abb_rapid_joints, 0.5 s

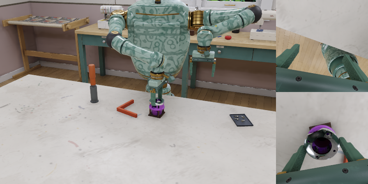R joints 90 -3 -98 62 -123 94 -37, 527 46 82, 0 0 -100, 96 -28 0, 79. L joints 129 64 -130 136 115 -86 -92, 354 269 173, 0 0 -100, -9 -100 0, 103. Torso joints 288. Base. Camera 1846 183 705, -90 -16 -40, -17 99 -1
T_ROB_R: MoveAbsJ [89.8,-2.7,-98.5,61.7,-123.1,94.1,-36.6], vmax, fine, tool0;
T_ROB_R: g_MoveTo 79.3;
T_ROB_L: MoveAbsJ [129.4,64.2,-129.8,136.4,115.1,-86.0,-92.4], vmax, fine, tool0;
T_ROB_L: g_MoveTo 103.3;
Set_torso [287.5];
Set_base [0.0,0.0,0.0];

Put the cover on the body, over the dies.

T_ROB_R: MoveAbsJ [89.8,-2.9,-98.7,61.7,-123.4,94.2,-35.9], vmax, fine, tool0;
T_ROB_R: g_MoveTo 96.3;
T_ROB_L: MoveAbsJ [129.4,64.2,-129.8,136.3,115.2,-86.1,-92.4], vmax, fine, tool0;
Set_base [-0.2,0.0,0.0];
